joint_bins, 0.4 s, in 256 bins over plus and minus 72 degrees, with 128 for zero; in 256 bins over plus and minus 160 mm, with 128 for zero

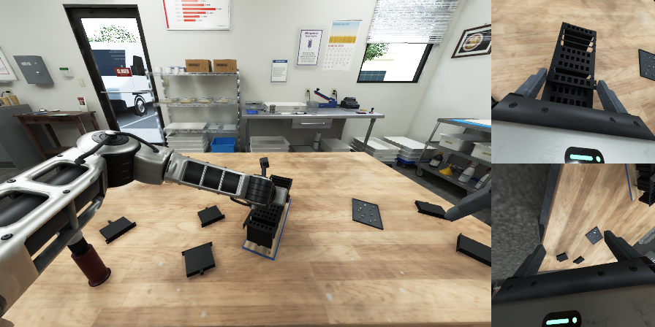R joints 123 78 -87 134 -82 96 -83, 347 -282 294, 42 0 -91, 58 77 27, 110. L joints 97 23 -112 97 -143 56 90, 594 44 131, 77 -13 -62, -16 -99 0, 93. Torso joints 341. Base. Camera 129 22 484, 87 22 -45, 24 -97 0

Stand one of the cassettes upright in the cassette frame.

128 128 128 128 128 128 128 255 126 128 128 127 126 128 129 185 128 128 128 128
